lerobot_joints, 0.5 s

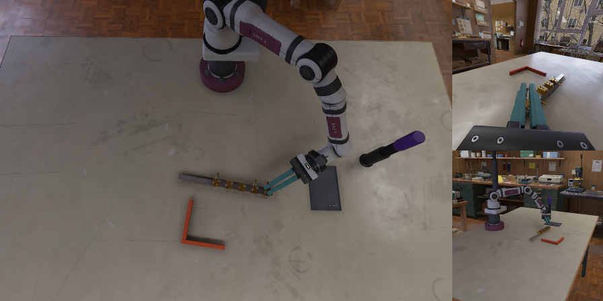R joints -46 77 68 -107 111 -70, 455 145 77, 49 -85 -17, -87 -50 0, 6. Camera 559 9 781, -30 1 -95, -1 100 1
{"j1.pos": -46.4, "j2.pos": 76.6, "j3.pos": 67.8, "j4.pos": -106.7, "j5.pos": 111.1, "j6.pos": -69.9, "grip.pos": 7}

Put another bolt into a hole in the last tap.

{"j1.pos": -46.3, "j2.pos": 77.4, "j3.pos": 66.4, "j4.pos": -106.5, "j5.pos": 111.5, "j6.pos": -73.1, "grip.pos": 0}
